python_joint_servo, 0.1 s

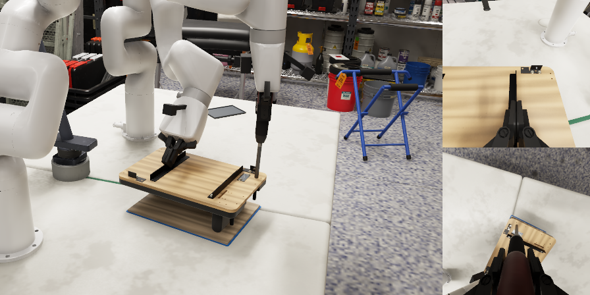R joints -89 -33 104 91 33 80 -3, 523 -22 276, 3 2 -100, 26 -97 -1, 33. L joints 26 -2 19 146 81 38 -125, 307 -41 125, -15 -70 -70, -98 20 1, 1. Camera 670 -1010 610, -22 89 -40, 96 26 5
right.servo_j([-1.560, -0.583, 1.821, 1.582, 0.578, 1.388, -0.048])
right.gripper.move(0.033)
left.servo_j([0.453, -0.030, 0.326, 2.546, 1.414, 0.665, -2.188])
left.gripper.move(0.001)

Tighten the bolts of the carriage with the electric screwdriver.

right.servo_j([-1.548, -0.584, 1.819, 1.605, 0.580, 1.370, -0.050])
right.gripper.move(0.000)
left.servo_j([0.454, -0.025, 0.326, 2.546, 1.419, 0.659, -2.191])
left.gripper.move(0.000)
